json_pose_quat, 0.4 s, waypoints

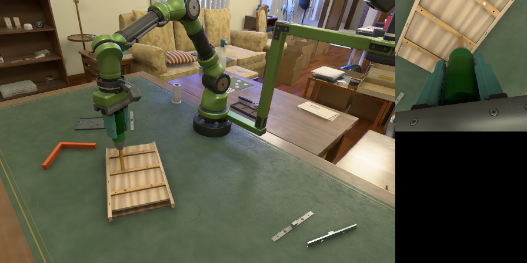R 457 50 948, 1 0 -100, 94 34 1, 38. Camera 721 629 1331, -60 -60 -53, -73 69 5
{"arm": {"position": [0.457, 0.050, 0.948], "rotation": [0.001, 0.576, 0.817, 0.003], "gripper": 0.038}}

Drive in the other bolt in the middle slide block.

{"arm": {"position": [0.457, 0.050, 0.941], "rotation": [0.001, 0.576, 0.817, 0.001], "gripper": 0.000}}
